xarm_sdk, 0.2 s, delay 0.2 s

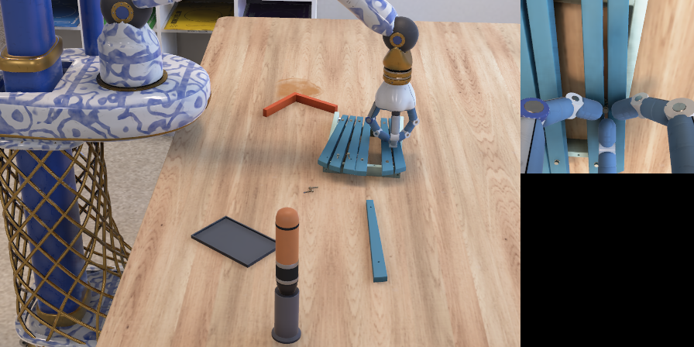R 646 -57 37, 0 0 -100, 86 -50 0, 12, tips 0 -14 132, 12 7 132, -12 7 133. Base. Camera 477 -1792 903, -6 87 -48, 100 7 0
arm.set_servo_cartesian([645.8, -57.4, 37.2, -179.9, -0.2, 59.7])
arm.set_gripper_position(72)
arm.move_thumb(0.0, -14.3, 132.3)
arm.move_index(12.1, 6.9, 132.4)
arm.move_middle(-12.0, 6.8, 132.6)
base.move(0.0, 0.0, 0.0)

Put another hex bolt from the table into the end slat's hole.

arm.set_servo_cartesian([645.5, -57.6, 35.0, -180.0, -0.3, 59.7])
arm.move_thumb(0.0, -14.4, 132.2)
arm.move_index(12.1, 7.0, 132.4)
arm.move_middle(-12.1, 6.9, 132.6)
base.move(0.0, 0.1, 0.0)
